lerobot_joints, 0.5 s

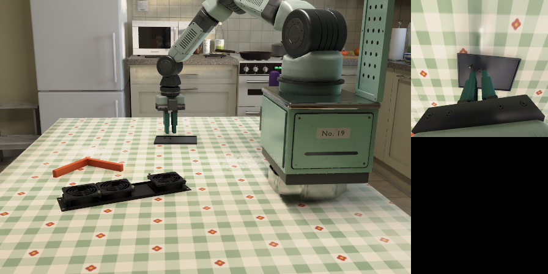R joints 70 67 28 83 -42 40 -125, 340 -466 39, 0 0 -100, -98 -20 0, 15. Camera 362 1009 400, -10 -96 -25, -100 10 1
{"j1.pos": 69.6, "j2.pos": 67.1, "j3.pos": 28.0, "j4.pos": 83.4, "j5.pos": -41.9, "j6.pos": 40.4, "j7.pos": -125.2, "grip.pos": 16}

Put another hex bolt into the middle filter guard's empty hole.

{"j1.pos": 69.1, "j2.pos": 69.5, "j3.pos": 27.1, "j4.pos": 82.2, "j5.pos": -42.7, "j6.pos": 38.9, "j7.pos": -125.3, "grip.pos": 12}
